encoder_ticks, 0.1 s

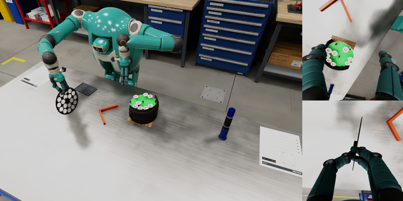R joints 92 25 -56 63 76 -100 -44, 561 -25 191, 0 0 -100, -14 99 0, 0, tips 0 -1 143, 12 3 146, -12 1 145. L joints 59 88 -28 131 -78 99 -102, 336 300 252, 0 0 -100, -95 -31 0, 126, tips 0 76 146, 12 -74 147, -12 -74 147. Torso joints 466. Base. Camera 1238 871 1007, -68 -31 -67, -41 91 -1
3098,2333,1412,2770,2908,907,1550,0,0,-1,143,12,3,146,-12,1,145,2716,3050,1730,3539,1163,3179,888,126,0,76,146,12,-74,147,-12,-74,147,466,0,0,2048

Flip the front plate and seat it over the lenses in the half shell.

3097,2334,1412,2773,2909,906,1554,0,0,4,140,12,-3,143,-12,-2,143,2717,3049,1729,3538,1163,3180,889,126,0,75,145,12,-74,146,-12,-74,146,466,0,0,2048
